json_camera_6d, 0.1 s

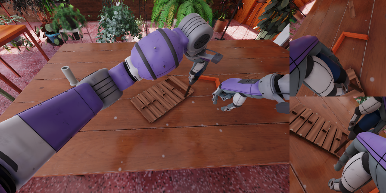R 276 30 419, 0 64 77, -53 -65 54, 9, tips 15 30 124, 15 64 125, 7 44 74, -10 40 66. L 209 -81 486, -3 65 76, -74 49 -46, 27, tips 16 -27 124, 21 -70 125, 4 -69 124, -12 -66 122. Base. Head 13 50. Camera 473, 0 -64 -77
{"right": {"position": [0.276, 0.030, 0.419], "rotation": [-0.848, 0.408, -0.338, -0.530, -0.653, 0.541], "gripper": 0.009, "thumb": [0.015, 0.030, 0.124], "index": [0.015, 0.064, 0.125], "middle": [0.007, 0.044, 0.074], "ring": [-0.010, 0.040, 0.066]}, "left": {"position": [0.209, -0.081, 0.486], "rotation": [0.672, 0.575, -0.467, -0.740, 0.493, -0.458], "gripper": 0.027, "thumb": [0.016, -0.027, 0.124], "index": [0.021, -0.070, 0.125], "middle": [0.004, -0.069, 0.124], "ring": [-0.012, -0.066, 0.122]}, "base": [0.000, 0.000, 0.000], "head": [0.225, 0.874]}

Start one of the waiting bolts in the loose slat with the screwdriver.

{"right": {"position": [0.276, 0.030, 0.418], "rotation": [-0.848, 0.408, -0.338, -0.530, -0.653, 0.541], "gripper": 0.009, "thumb": [0.015, 0.030, 0.124], "index": [0.015, 0.063, 0.125], "middle": [0.007, 0.044, 0.074], "ring": [-0.010, 0.041, 0.066]}, "left": {"position": [0.208, -0.083, 0.483], "rotation": [0.673, 0.575, -0.466, -0.739, 0.494, -0.457], "gripper": 0.013, "thumb": [0.018, -0.056, 0.114], "index": [0.020, -0.053, 0.120], "middle": [0.005, -0.060, 0.121], "ring": [-0.012, -0.066, 0.122]}, "base": [0.000, 0.000, 0.000], "head": [0.223, 0.874]}
